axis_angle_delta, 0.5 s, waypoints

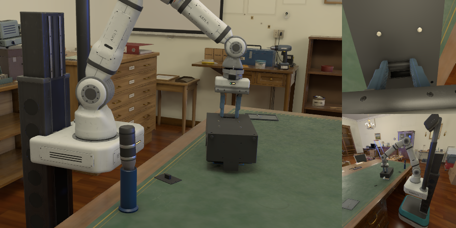R 508 113 134, -3 -1 -100, -96 -28 3, 38. Base. Camera 793 -1250 461, -33 91 -24, 94 35 3

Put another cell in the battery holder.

position: -0.1 -0.1 -0.3; rotation: 0.23 -0.97 -0.01 1.7; gripper: 2.7
base: 0.0 0.0 0.0
